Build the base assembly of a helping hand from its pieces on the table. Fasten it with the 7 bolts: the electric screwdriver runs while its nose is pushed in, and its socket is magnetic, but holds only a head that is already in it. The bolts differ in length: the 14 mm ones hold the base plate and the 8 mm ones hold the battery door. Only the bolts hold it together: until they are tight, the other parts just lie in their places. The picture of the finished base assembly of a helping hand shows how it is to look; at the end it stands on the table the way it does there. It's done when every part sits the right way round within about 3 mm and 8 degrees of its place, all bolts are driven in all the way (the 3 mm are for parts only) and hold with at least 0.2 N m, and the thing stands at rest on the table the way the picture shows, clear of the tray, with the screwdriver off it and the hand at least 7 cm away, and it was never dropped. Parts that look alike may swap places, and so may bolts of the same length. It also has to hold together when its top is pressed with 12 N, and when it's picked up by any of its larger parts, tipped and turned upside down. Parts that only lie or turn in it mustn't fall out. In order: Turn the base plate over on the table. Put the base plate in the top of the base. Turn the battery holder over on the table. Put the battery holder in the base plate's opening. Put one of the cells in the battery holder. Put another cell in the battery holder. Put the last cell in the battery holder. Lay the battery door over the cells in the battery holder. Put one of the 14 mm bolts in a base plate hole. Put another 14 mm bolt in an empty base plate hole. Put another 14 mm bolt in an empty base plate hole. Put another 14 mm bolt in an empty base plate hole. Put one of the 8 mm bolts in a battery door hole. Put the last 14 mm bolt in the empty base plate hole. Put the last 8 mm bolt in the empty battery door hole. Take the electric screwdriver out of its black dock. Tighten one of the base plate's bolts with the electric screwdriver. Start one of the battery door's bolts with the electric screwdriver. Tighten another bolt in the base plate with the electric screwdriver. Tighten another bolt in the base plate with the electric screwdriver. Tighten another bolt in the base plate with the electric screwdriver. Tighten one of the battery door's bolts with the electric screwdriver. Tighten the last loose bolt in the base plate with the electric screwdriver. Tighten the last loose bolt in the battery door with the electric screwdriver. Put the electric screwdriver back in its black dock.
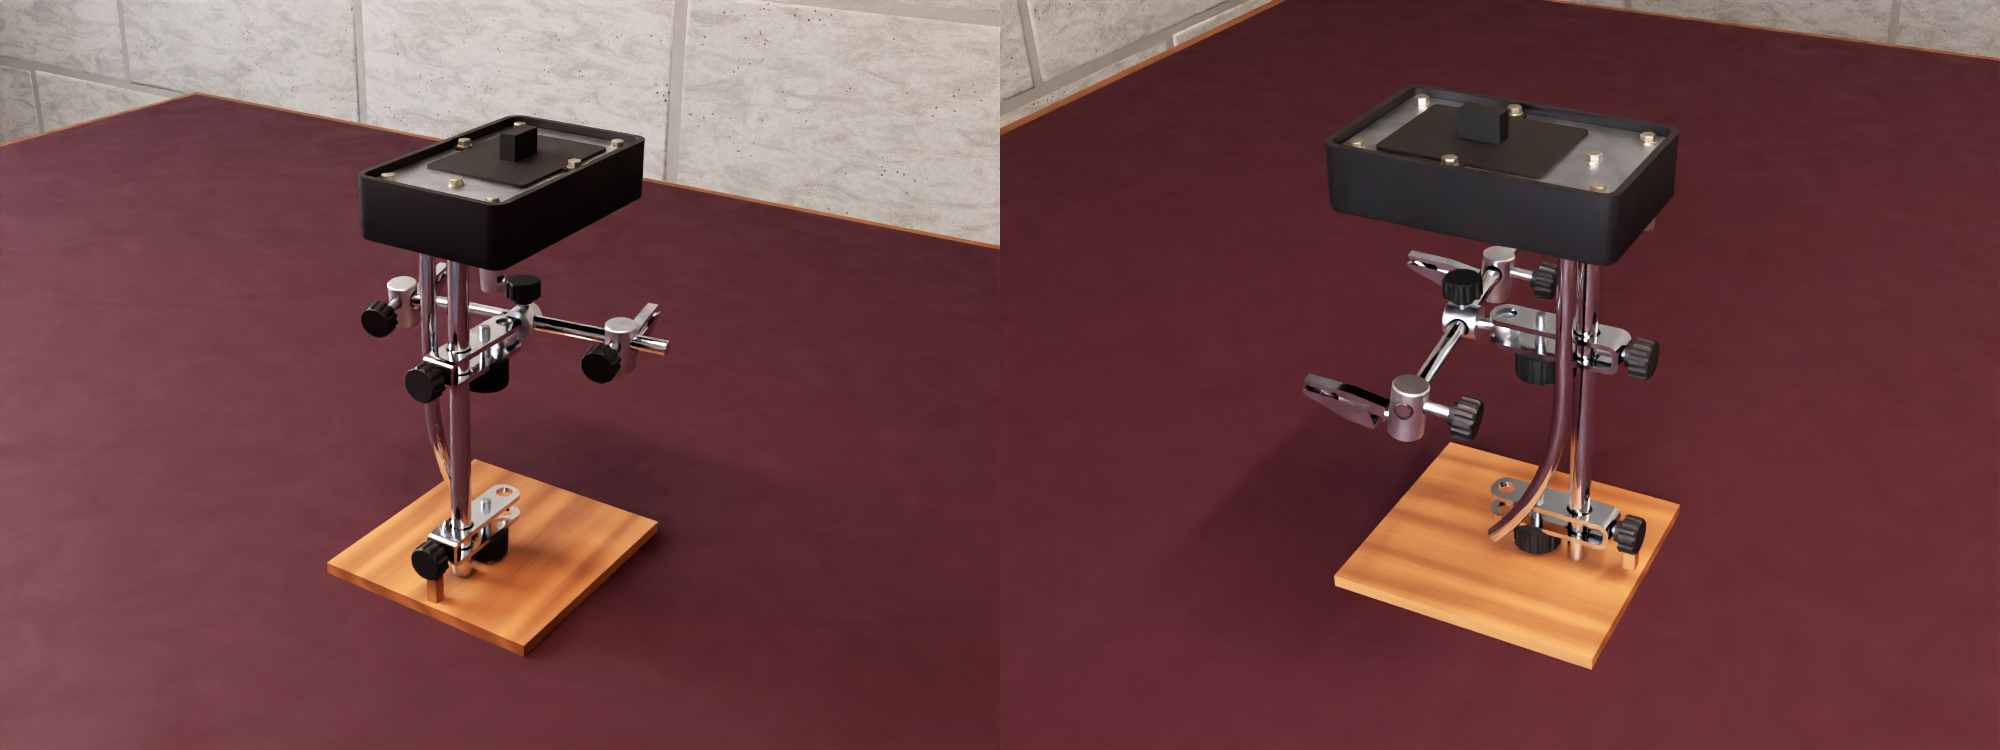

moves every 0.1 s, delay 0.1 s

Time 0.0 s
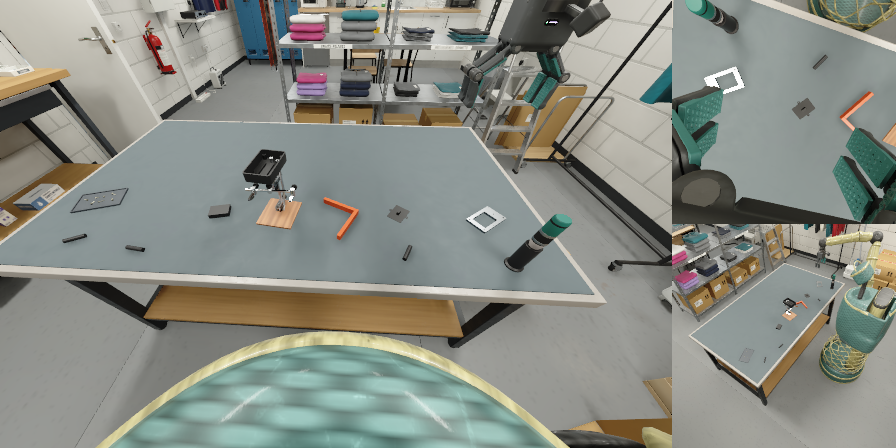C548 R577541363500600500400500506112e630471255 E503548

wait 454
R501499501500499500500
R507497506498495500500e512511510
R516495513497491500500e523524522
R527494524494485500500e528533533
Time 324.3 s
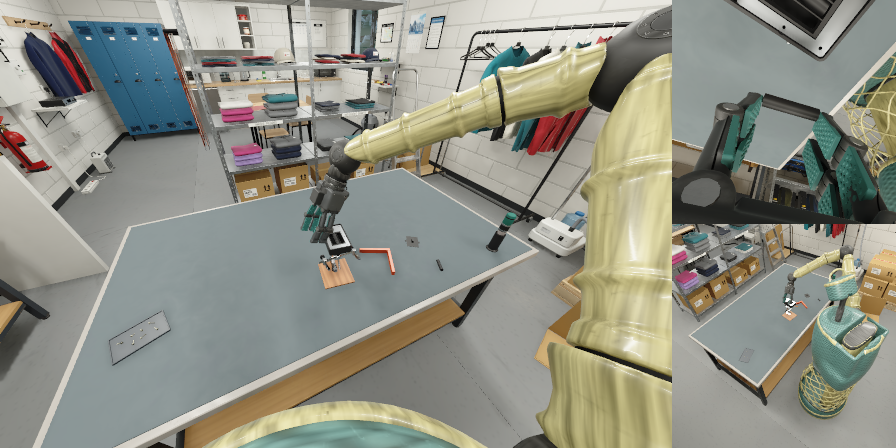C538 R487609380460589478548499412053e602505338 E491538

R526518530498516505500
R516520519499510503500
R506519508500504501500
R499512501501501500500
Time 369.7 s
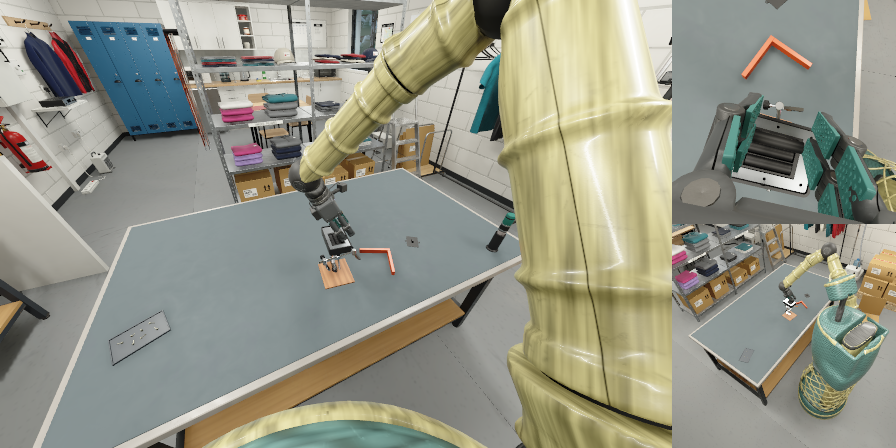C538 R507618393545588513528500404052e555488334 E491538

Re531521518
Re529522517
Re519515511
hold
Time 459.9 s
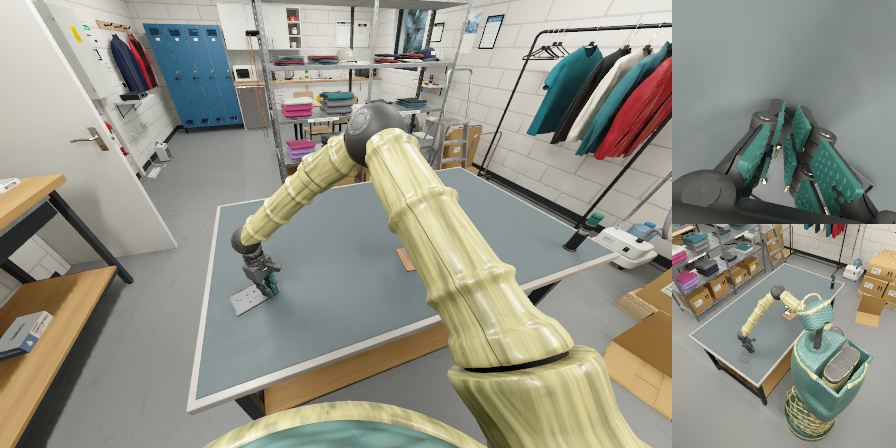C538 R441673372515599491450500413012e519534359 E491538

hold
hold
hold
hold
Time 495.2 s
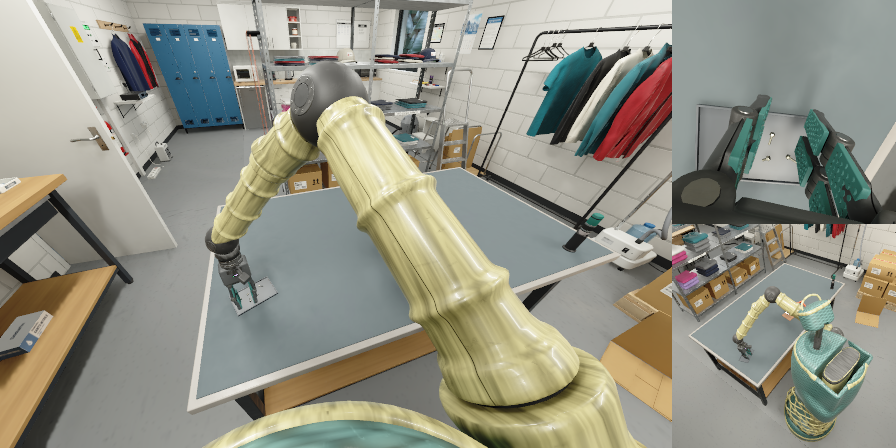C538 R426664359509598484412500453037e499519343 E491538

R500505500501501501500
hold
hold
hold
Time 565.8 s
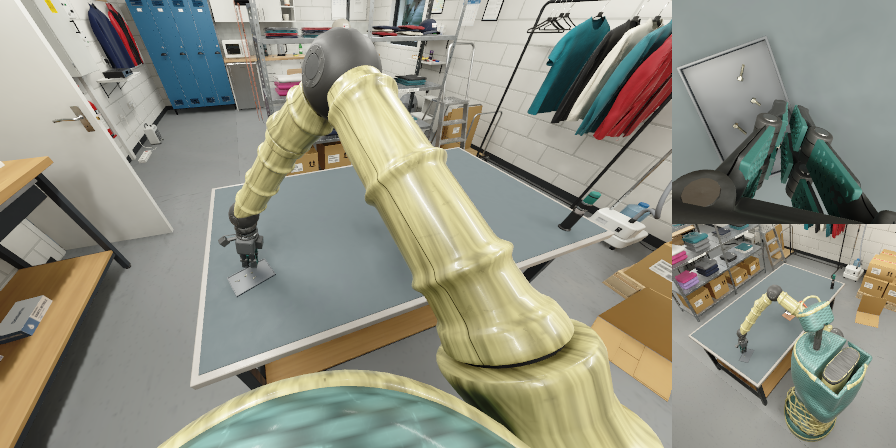C542 R422663379482598499495500600006e503517346 E490542

R525459508499502508500
R531458509499502510500
R532458509500503510500
R531459509500503509500
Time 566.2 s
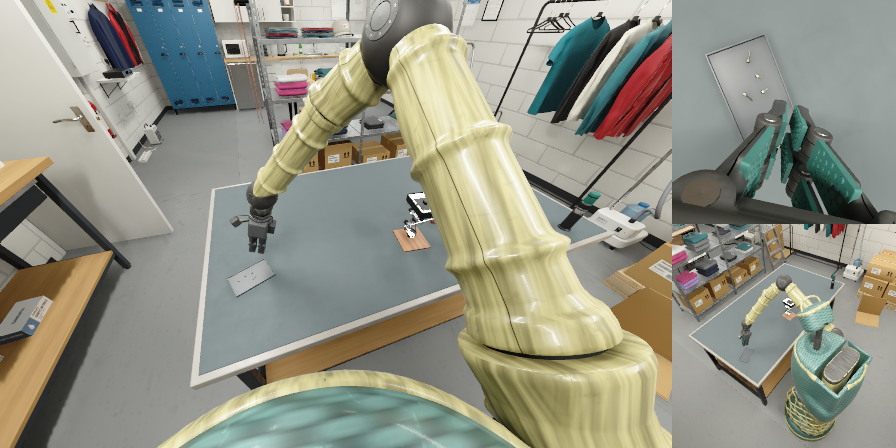C542 R434645383470595500499499600006e524506347 E490542

R531460510499503510500e568488502
R531460512499502510500
R532461512499502510500
R532459512500503510500e569498494
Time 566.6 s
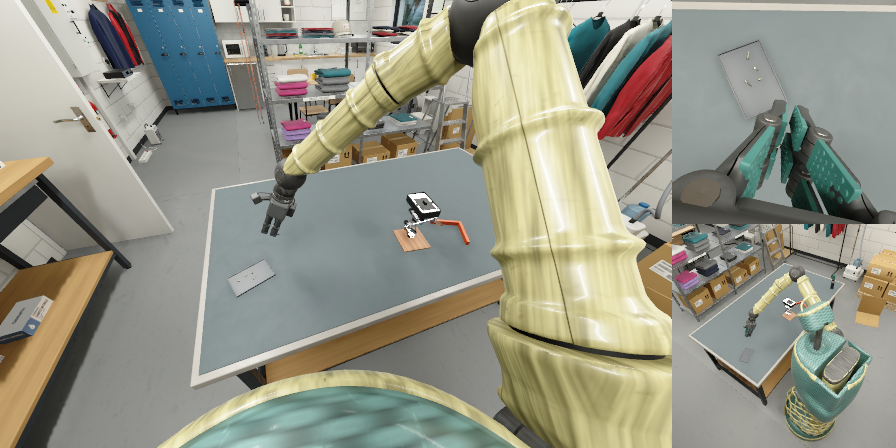C542 R447628387456590502503500600006e551499346 E490542

R532461510500503510500
R534461511500503510500
R535462511500503510500
R535464511501503511500e568514487
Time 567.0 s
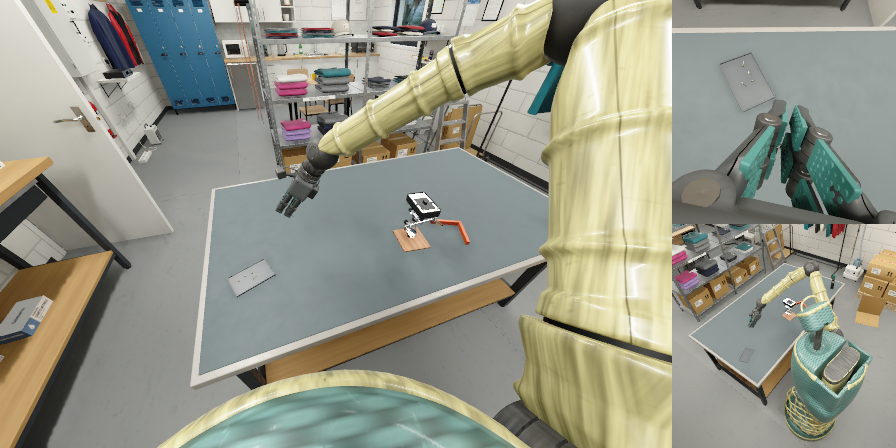C542 R464608393441581505508500600006e588498341 E490542

R538467510501503511500
R541471511500503511500
R544476511501502512500
R546479513501503512500e567539481
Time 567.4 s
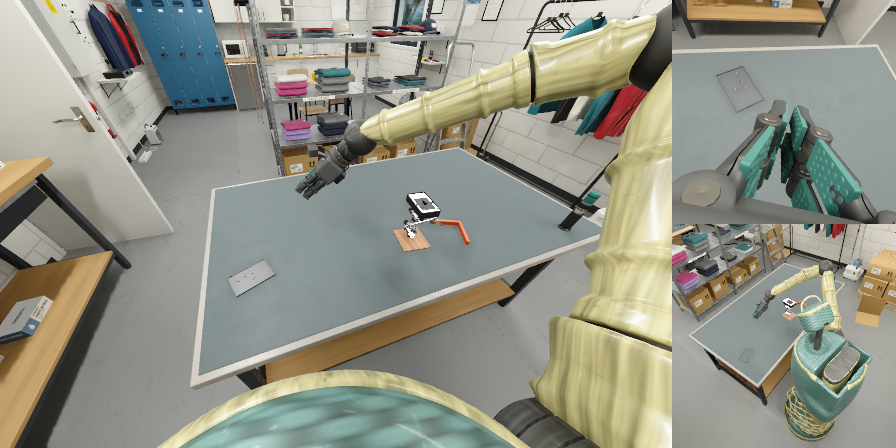C542 R482595398428569509513500599006e617508333 E490542

R549483515501503512500
R550486516502503512500
R550491517502503511500e553547479
R550495517502503511500
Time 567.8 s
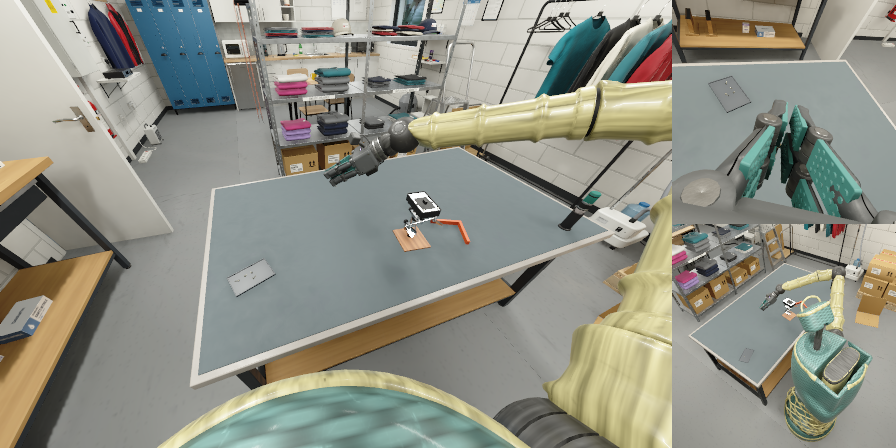C542 R504588405418555515518500598006e643527324 E490542

R550500516502503511500
R549504515502503511500e538551476
R549506514502503511500
R551509514502503511500
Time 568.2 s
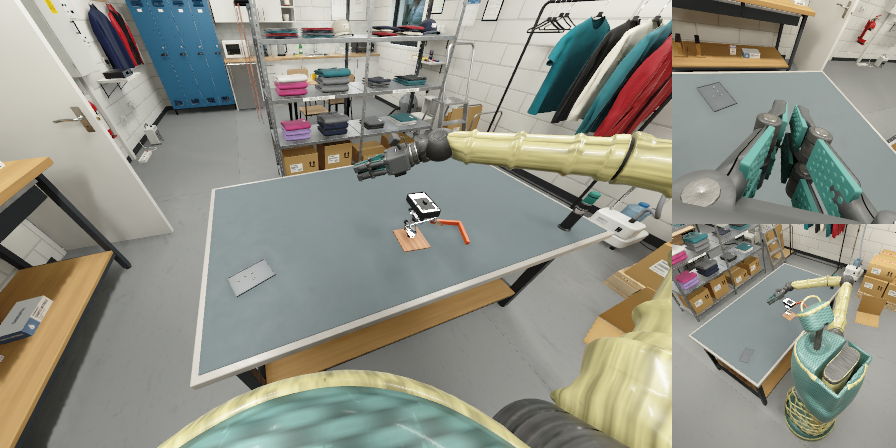C542 R524589411412542520522500598006e656543316 E490542

R549513514502503511500
R547517514503503510500
R546516513503503510500
R548513513503503510500
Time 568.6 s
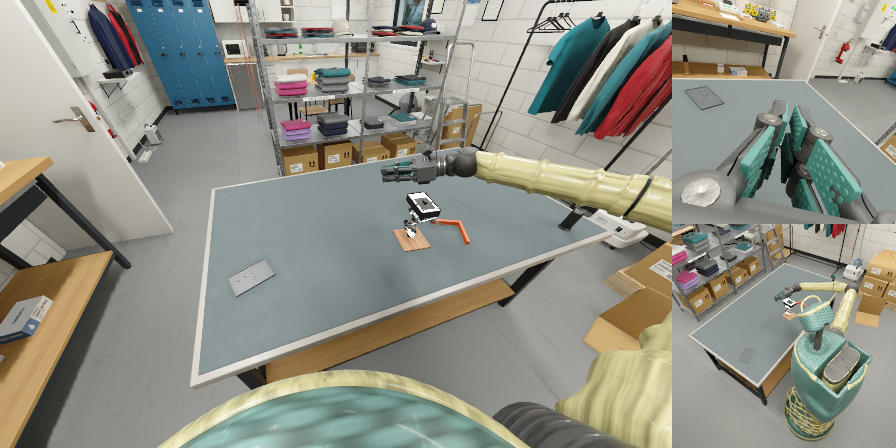C542 R546595417407527525526500596006e667561306 E490542

R548513513503503509500
R547514512503503509500
R547515512503503510500
R546516512503503510500
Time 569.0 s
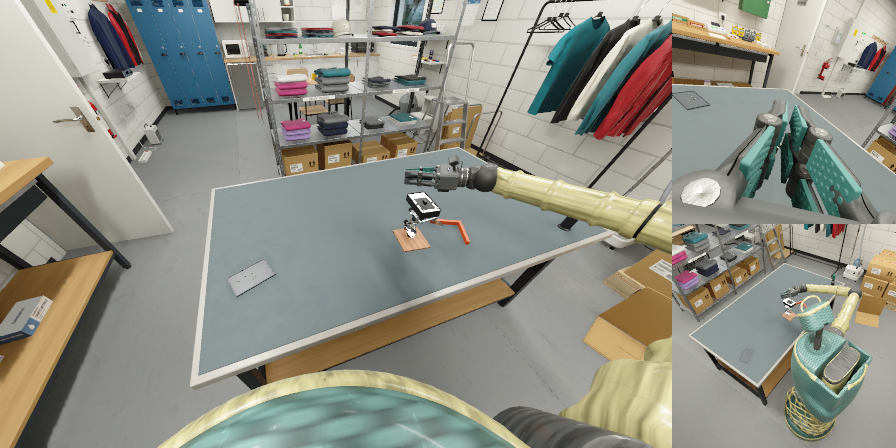C542 R568601422406512530531500595006e672570298 E490542

R545517512503502509500e502515496
R541519510503502508500
R526519506502502505500
R511517501
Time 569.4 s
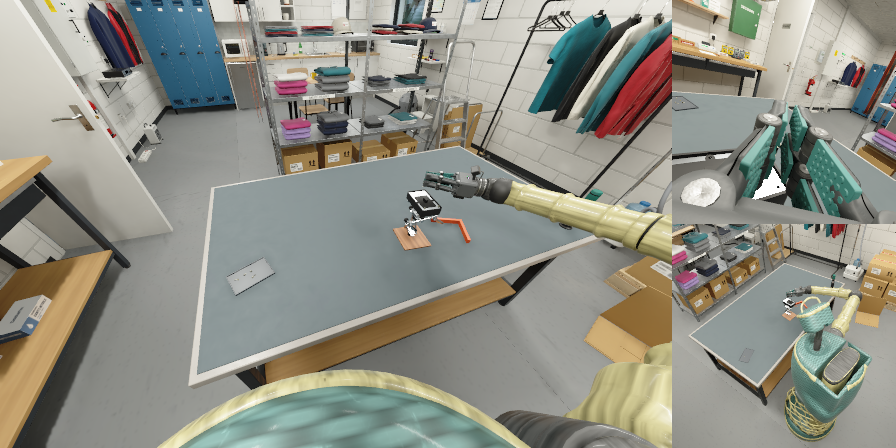C542 R587608427406499534534500594006e673575296 E490542

R500511499500500501500
hold
R496499499
hold
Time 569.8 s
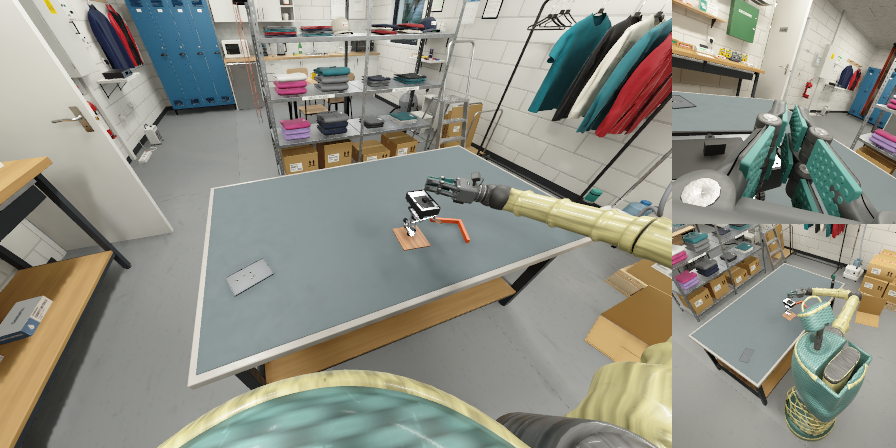C542 R587612427406497534534500594006e671576297 E490542

hold
hold
hold
hold
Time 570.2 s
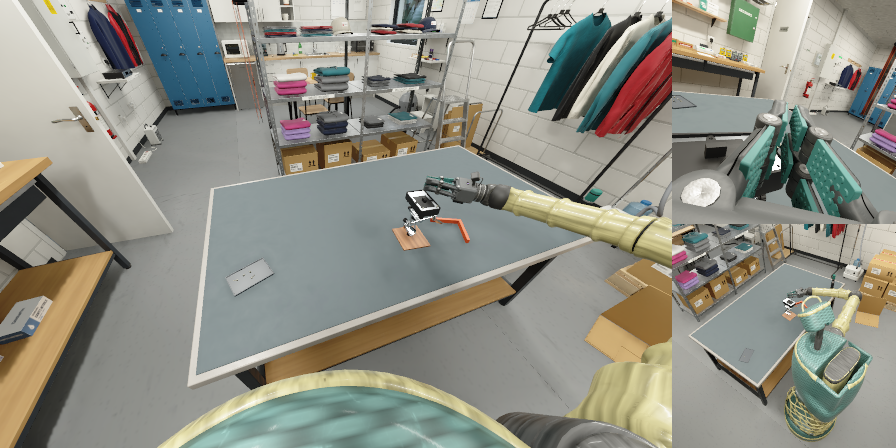C542 R586612427406497534534500594006e671576297 E490542

hold
hold
hold
hold
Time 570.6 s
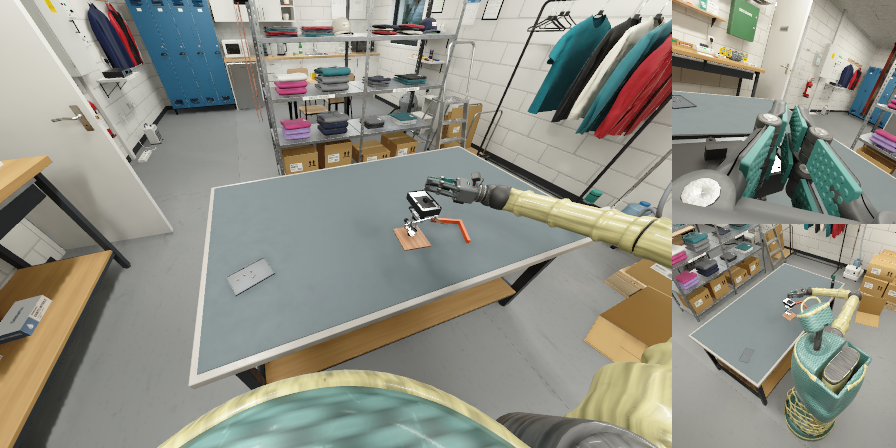C542 R588611427406497534534500594006e673576297 E490542

hold
hold
hold
hold
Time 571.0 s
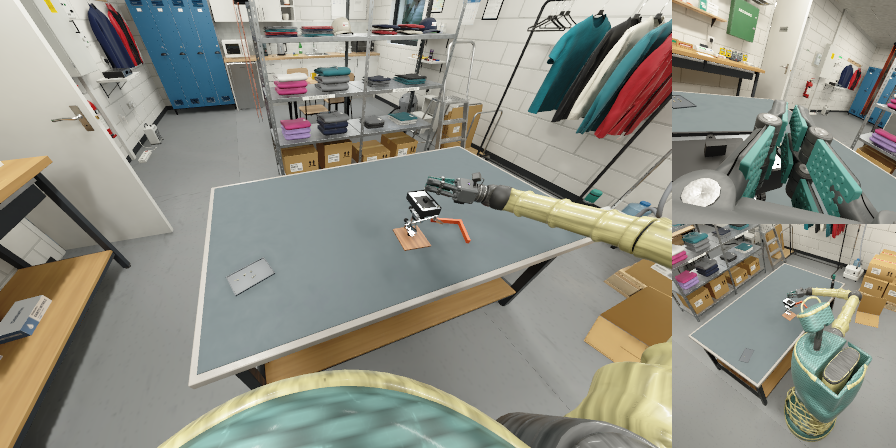C542 R588612427406497534534500594006e672576297 E490542

hold
hold
hold
hold
hold
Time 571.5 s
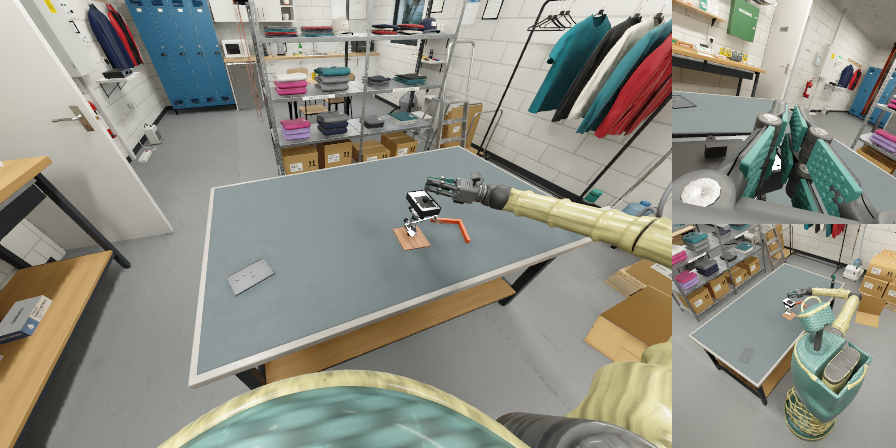C542 R587612427406497534534500594006e672576297 E490542

hold
hold
hold
hold
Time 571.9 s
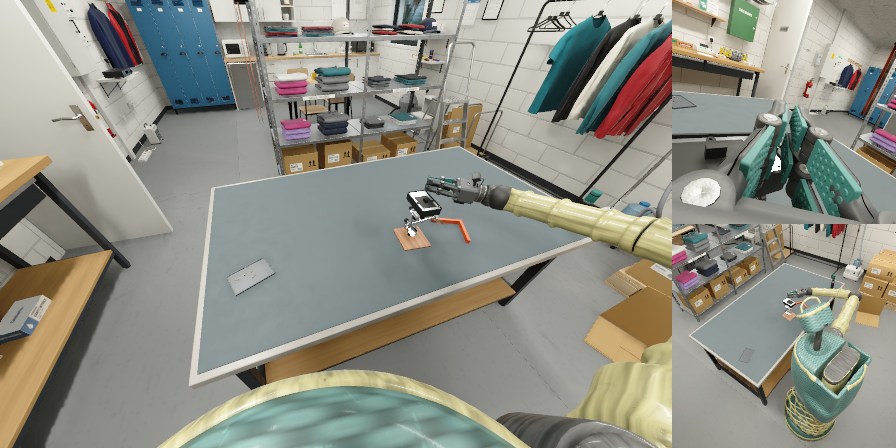C542 R588611427406497534534500594006e673576297 E490542

hold
hold
hold
hold
hold
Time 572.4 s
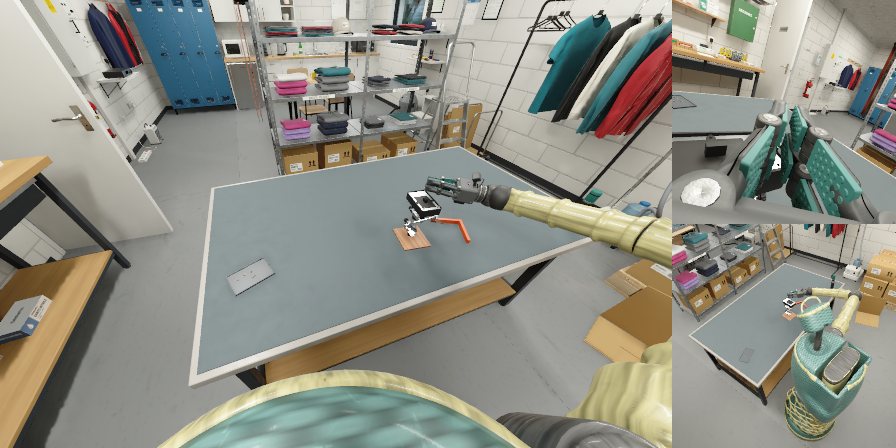C542 R588612427406497534534500594006e672576297 E490542

hold
hold
hold
hold
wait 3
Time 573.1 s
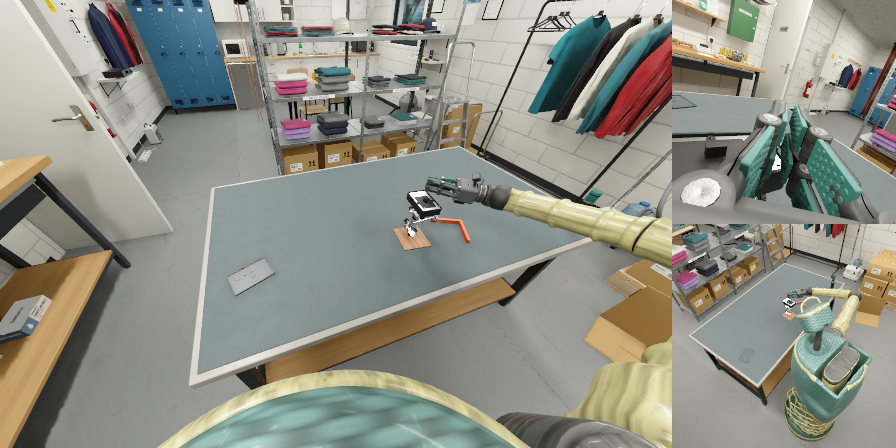C542 R588612427406497534534500594006e673576297 E490542

hold
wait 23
R499500500
R500502502
R501504503
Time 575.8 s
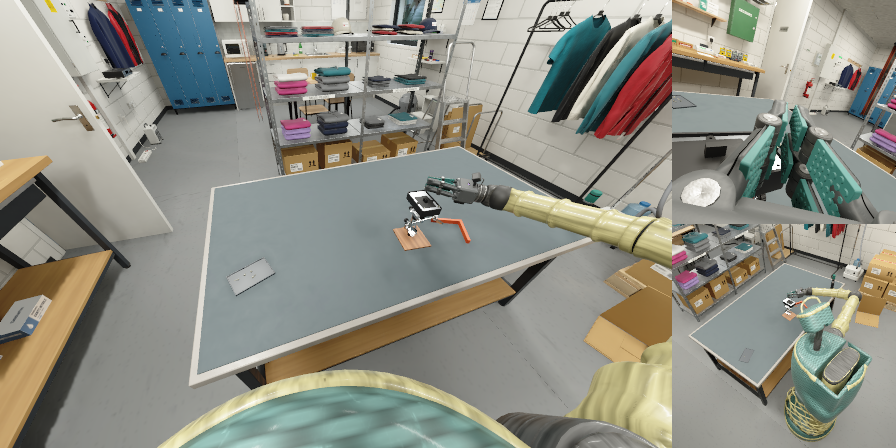C542 R588612427406497534534500594006e673576297 E490542

R501505503
R501504503
R501502502
R500501501
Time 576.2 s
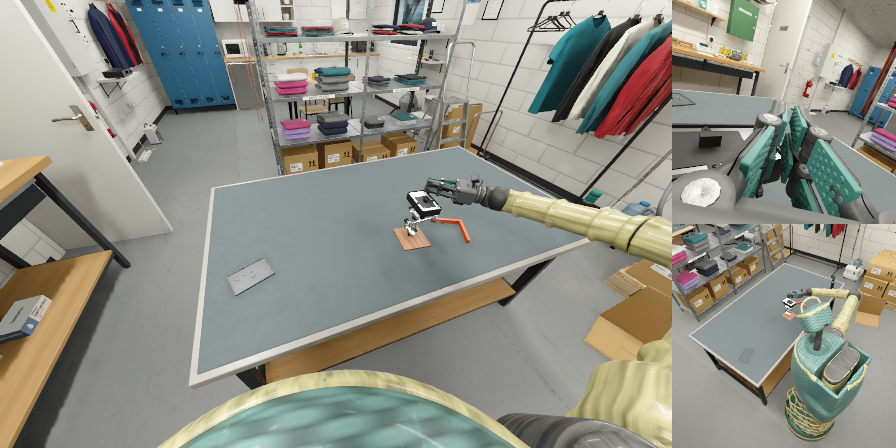C542 R589614429406497534534500594006e672576299 E490542

R499501500
hold
hold
R499499499
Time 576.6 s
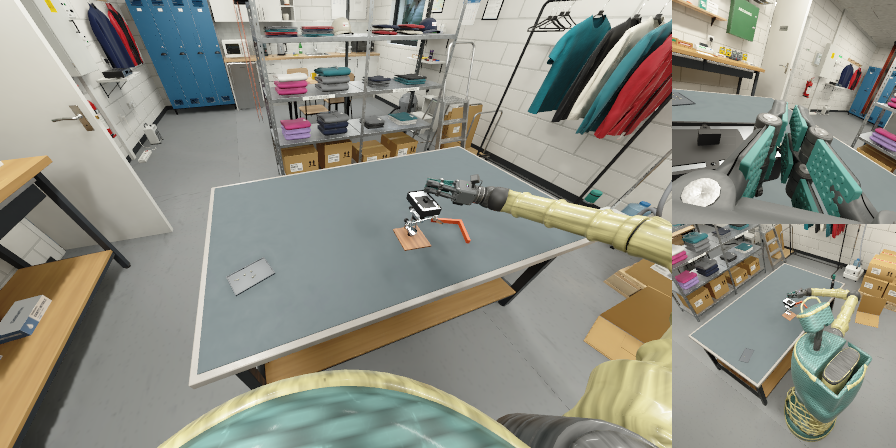C542 R589615429406497534534500594006e671576299 E490542

R499500499
R500501500
R500501500
R499501500
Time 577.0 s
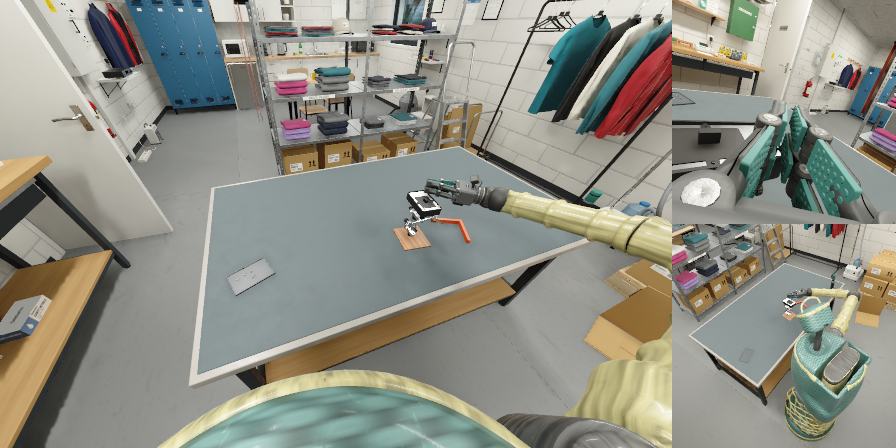C542 R589615429406497534534500594006e672576299 E490542

R499501500
R499501499
R499501499
R499501500
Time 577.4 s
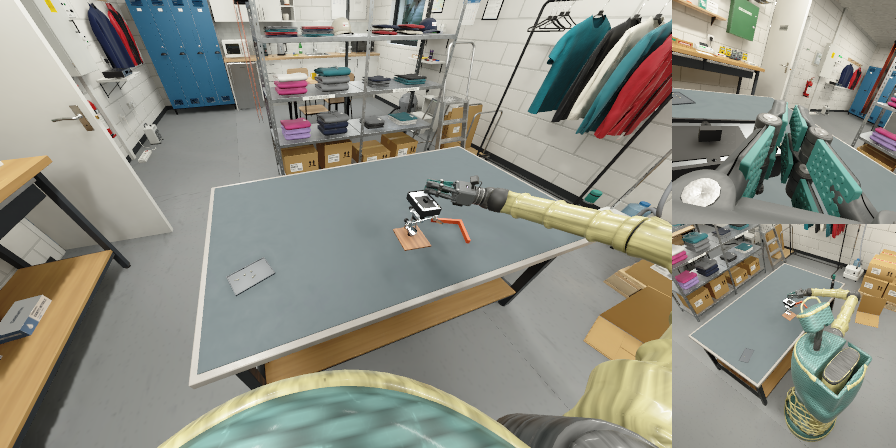C542 R589616429406497534534500594006e671576299 E490542

hold
hold
R499502500
hold
